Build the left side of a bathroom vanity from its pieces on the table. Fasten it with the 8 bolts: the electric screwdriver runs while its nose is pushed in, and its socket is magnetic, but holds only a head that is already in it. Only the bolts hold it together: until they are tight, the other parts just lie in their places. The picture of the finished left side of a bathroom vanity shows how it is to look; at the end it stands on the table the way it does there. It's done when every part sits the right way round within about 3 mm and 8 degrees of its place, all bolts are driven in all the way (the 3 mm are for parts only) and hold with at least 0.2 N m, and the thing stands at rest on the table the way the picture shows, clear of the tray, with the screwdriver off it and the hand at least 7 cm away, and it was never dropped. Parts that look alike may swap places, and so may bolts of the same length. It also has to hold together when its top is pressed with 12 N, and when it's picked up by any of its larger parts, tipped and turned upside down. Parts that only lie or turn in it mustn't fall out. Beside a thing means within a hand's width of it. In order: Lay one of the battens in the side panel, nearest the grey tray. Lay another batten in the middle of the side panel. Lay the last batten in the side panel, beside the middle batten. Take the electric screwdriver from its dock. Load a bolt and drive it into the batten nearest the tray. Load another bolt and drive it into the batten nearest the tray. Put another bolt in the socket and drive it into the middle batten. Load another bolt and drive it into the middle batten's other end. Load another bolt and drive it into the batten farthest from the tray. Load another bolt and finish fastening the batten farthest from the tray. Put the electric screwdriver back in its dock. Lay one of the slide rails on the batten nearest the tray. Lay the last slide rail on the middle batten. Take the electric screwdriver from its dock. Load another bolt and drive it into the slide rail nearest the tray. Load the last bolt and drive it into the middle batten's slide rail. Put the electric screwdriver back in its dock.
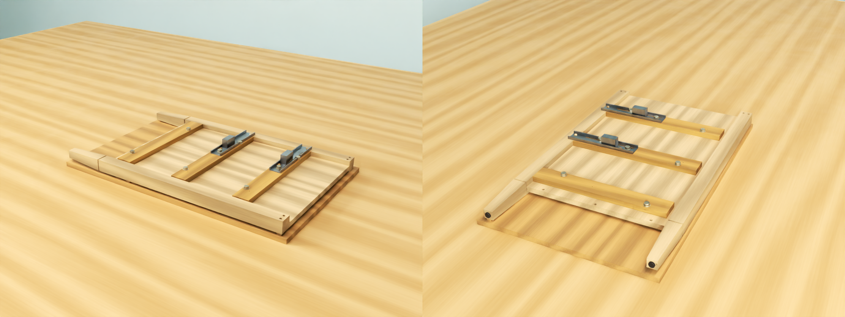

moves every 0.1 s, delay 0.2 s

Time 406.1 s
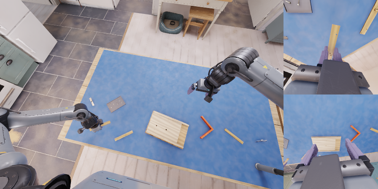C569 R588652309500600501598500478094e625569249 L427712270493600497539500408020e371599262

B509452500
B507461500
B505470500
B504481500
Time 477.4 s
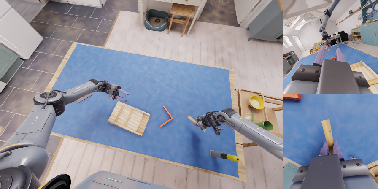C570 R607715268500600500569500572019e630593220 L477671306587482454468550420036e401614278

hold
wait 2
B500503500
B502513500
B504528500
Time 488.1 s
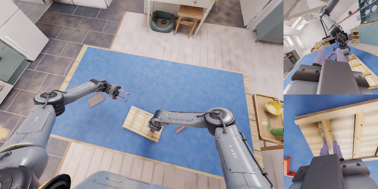C569 R519730267500600499408501540019e575610262 L473669310586482453467550420036e397612283

R501502499
hold
R501502500
R500502501
R499502500
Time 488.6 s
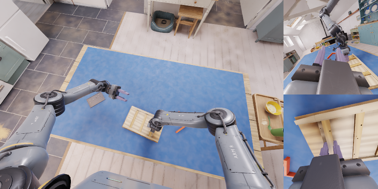C569 R519730267500600500408500540019e575610262 L473669310586482453467550420036e397612283

hold
hold
R500503500
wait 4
R500503500500500500514
R500503500500500500512
hold
hold
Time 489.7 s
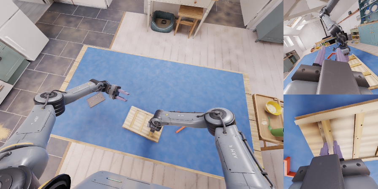C569 R519730267500600499408501540019e575610262 L473669310586482453467550420036e397612283

hold
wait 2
R500499500
R500496500
R500489500
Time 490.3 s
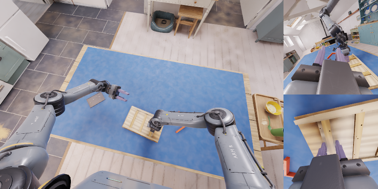C569 R519730267500600499408501540031e575610262 L473669310586482453467550420036e397612283

R500481500e506488506
R500478501
R500478500
R500481500
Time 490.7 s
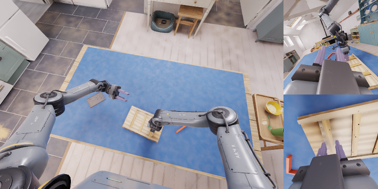C568 R527725269500600500408500539031e584607267 L480669312587482455468550419036e404612284

R500487500
R499494500
R500498500
hold
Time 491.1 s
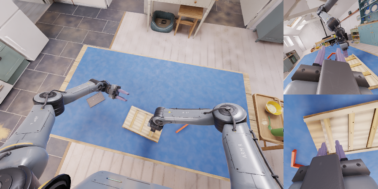C568 R527717270500600500408500539031e587602268 L480668312587482455468550419036e404612284

hold
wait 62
B499498500
B497492500
B495484500
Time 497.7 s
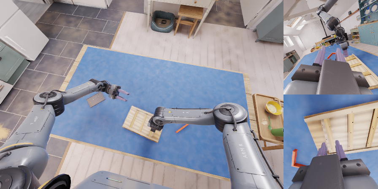C568 R527716270500600499408500539031e587602268 L480668312587482455468550419036e404612284

B492476500
B489469500
B487462500
B485456500
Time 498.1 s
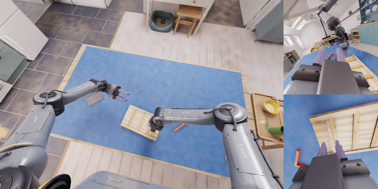C569 R529719269500600500408500539031e590605267 L483671312587482454468550419036e407615283

B483451499
B481446499
B479442500
B478439500
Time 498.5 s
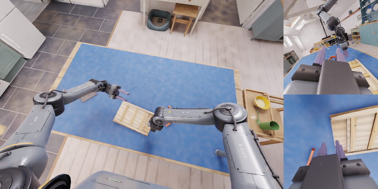C569 R528720265500600499408500540031e589605263 L482672308587482453467550420036e406616281

B478437500
B478435499
R500500500 B477435499
B477436500
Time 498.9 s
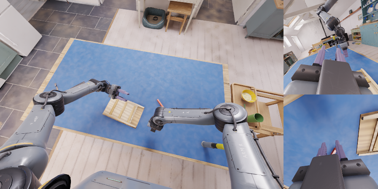C569 R525717265500600499408501540031e585602263 L479668309587482453467550420036e403612281

B478437500
B479440500
B480443500
B482447500
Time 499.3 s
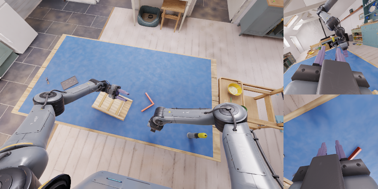C568 R526715269500600499408500538031e586600268 L479667312587482455469550419036e403611283

B484452499
B485458499
B487465500
B490472500
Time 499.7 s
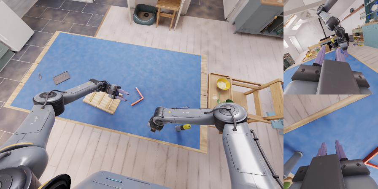C568 R524717268500600499408501539031e584603267 L477669311587482454468550419036e401613283

B493479500
B495486500
B498493500
hold
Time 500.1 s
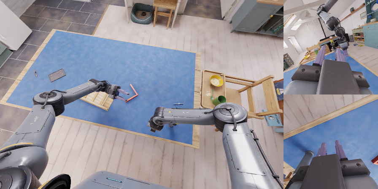C569 R520719265500600499408500539031e580605263 L473671308587482454468550419036e397615280

hold
hold
hold
hold
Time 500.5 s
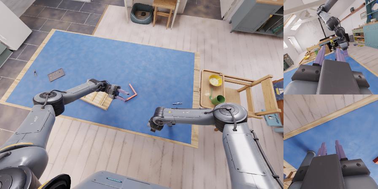C569 R523717267500600500408500538031e583602266 L476668309587482455469550419036e400612280

hold
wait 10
R500499500
R503494501500502501500
R506487501500504502500
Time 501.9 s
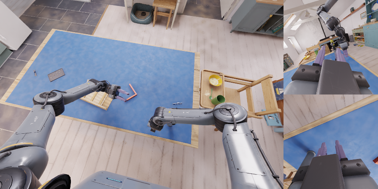C569 R523717267500600499408500538031e583602266 L476668309587482455469550419036e400612280

R511477501499507503500
R515468502499510504500
R517461504499512505500
R517458503499512506500
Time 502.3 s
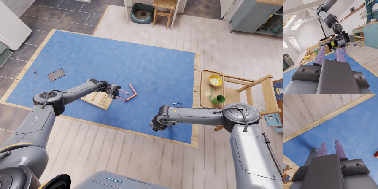C569 R526709267496600499411497546031e589598265 L476668309587482455469550419036e400612280

R517457502498512506500e536472484
R518458502498512506500
R519458503498512506500
R519458503497513506500
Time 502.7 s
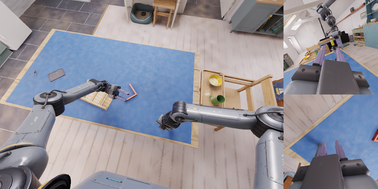C569 R534690268487599499422491562031e606587259 L476669309587482455469550419036e400612280

R518458504497513506500e527474476
R519460505496513506506
R523470504495515507500
R527483504494517508518
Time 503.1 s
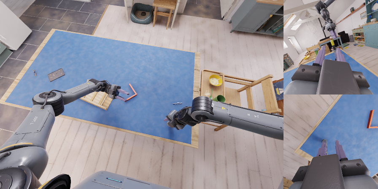C569 R542671270478598499437487576031e620575248 L476668309587482455469550419036e400612280

R531499504492520509500
R535510505491523511522
R537516505490523511500
R536516504490521510504e509504474
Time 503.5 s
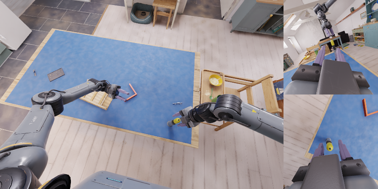C569 R555665272465594497463489592056e631571232 L476667309587482455469550419036e399612280

R527512503492516508500
R517508502494511505500
R507505501
R502501500
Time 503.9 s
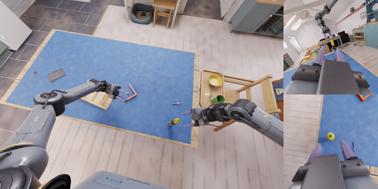C569 R571671279451587497492499600064e638574225 L479668316587482454468550419036e404611287

R501500500500500500500
hold
hold
hold
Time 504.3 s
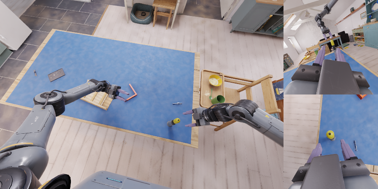C569 R573672279450587497495501600064e639574224 L479668316587482454468550419036e404611287

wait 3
R499501500
R496505500
R492510500
R488517499
R486523499
R485526500
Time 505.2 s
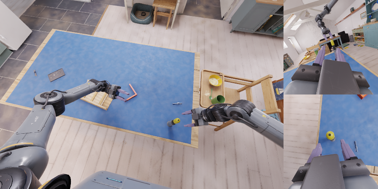C569 R571674279450587496495501600064e638575225 L479668316587482454468550419036e404611288

R485526501
R485523500
R487520500
R489518500e494508510
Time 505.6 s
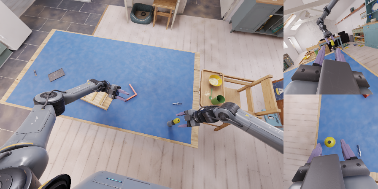C569 R564685279450587496495501600064e635581231 L479667316587482454468550419036e404611288

R491515500
R494510500
R497506499
R499503499
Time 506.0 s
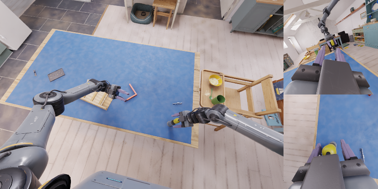C569 R556694274450587496494501600064e629587231 L476668309587482455469550419036e400612280

hold
hold
R500500501500500500460
R500500501500500500460
R500500500500500500460
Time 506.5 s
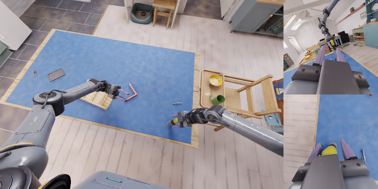C569 R555695273450587496494501600064e629588231 L476668309587482455469550419036e400612280

hold
R500500500500500500460
R500500500500500500460
hold
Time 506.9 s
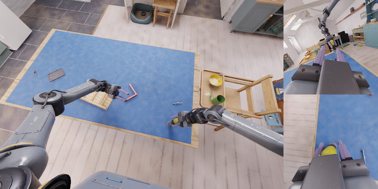C569 R555695274450587496494501600040e628588231 L476668309587482455469550419036e400612280

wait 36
R500497500
R500492500
R500483500
R500473500
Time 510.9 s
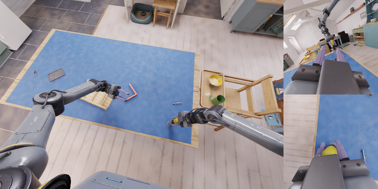C569 R555695273450587496494501600036e629588231 L476668309587482455469550419036e400612280

R500467501
R500465501
R500464500
R500464501e506482493
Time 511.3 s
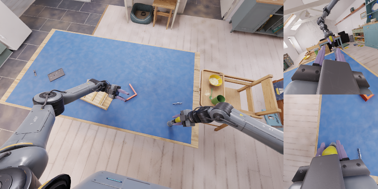C569 R555683274451587496494501600036e631583228 L476668309587482455469550419036e400612280

R501465501
R501467500
R500473499
R500482500
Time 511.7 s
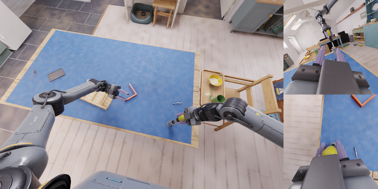C569 R555667274451587496494501600036e634575225 L476668309587482455469550419036e400612280

R500491500
hold
R500499500
R500499500
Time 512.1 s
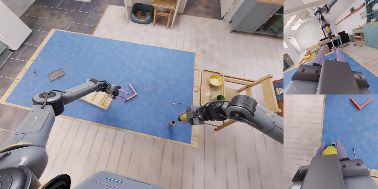C569 R555660273450587496494501600036e635572223 L476668309587482455469550419036e400612280

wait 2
B501502500
B502507500
B504513500
B506520500
B508526500
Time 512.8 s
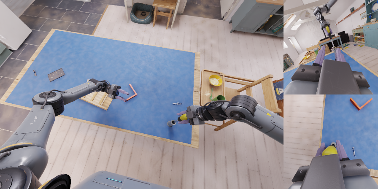C569 R555660274450587496494501600036e634572223 L476668309587482455469550419036e399612281

B510533500
B512538501
B514543501
B515548500
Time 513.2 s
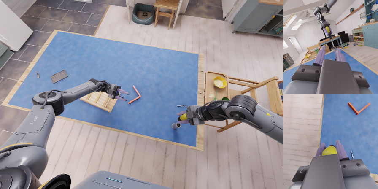C569 R553658276450587497496501600036e631570223 L475666313586482453467550420036e398610286

B517553500
B518557501
B519560501
B519562500
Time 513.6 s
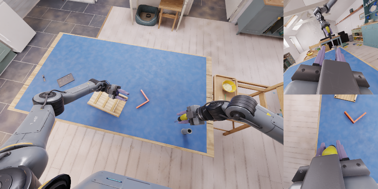C569 R554659274450587497495501600036e633572222 L475667311587482454468550419036e399611283

B520564500
B521566501
B521567501
B521568501
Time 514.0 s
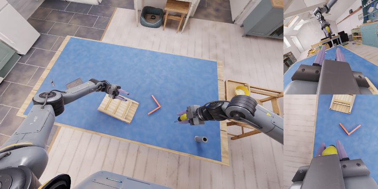C569 R553660279450587496495501600036e633573228 L475668315587482454468550419036e398612287

B521567500
B521566500
B520564501
B519562501
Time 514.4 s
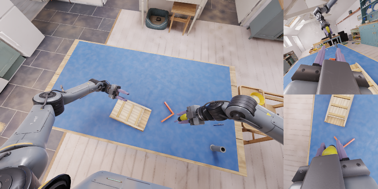C569 R551660276450587497495501600036e630572225 L472668313587482454468550419036e396612284

B518559500
B518555500
B517551501
B515547501
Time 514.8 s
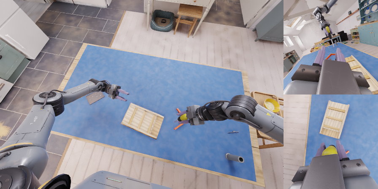C569 R550659275450587497495501600036e629571223 L471667312587482453467550420036e395611284

B513542500
B511536500
B509530500
B507524500
